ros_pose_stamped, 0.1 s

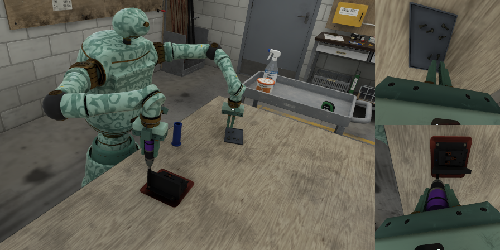R 522 -325 185, 0 0 -100, 95 32 0, 35. L 578 285 41, 0 0 -100, -93 -36 0, 8. Base. Camera 1030 -970 784, -43 75 -50, 84 53 9
right_pose: {position: {x: 0.5218, y: -0.3247, z: 0.1847}, orientation: {x: 0.585, y: 0.811, z: -0.001, w: 0.001}}
right_gripper: {position: 0.0352}
left_pose: {position: {x: 0.5776, y: 0.2849, z: 0.0415}, orientation: {x: -0.825, y: 0.566, z: 0.000, w: 0.002}}
left_gripper: {position: 0.0076}
base: {forward: 0.0000, left: 0.0000, turn_left: 0.000}

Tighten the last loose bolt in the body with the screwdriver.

right_pose: {position: {x: 0.5215, y: -0.3247, z: 0.1846}, orientation: {x: 0.586, y: 0.811, z: 0.000, w: 0.002}}
right_gripper: {position: 0.0253}
left_pose: {position: {x: 0.5775, y: 0.2849, z: 0.0413}, orientation: {x: -0.825, y: 0.566, z: 0.000, w: 0.002}}
left_gripper: {position: 0.0088}
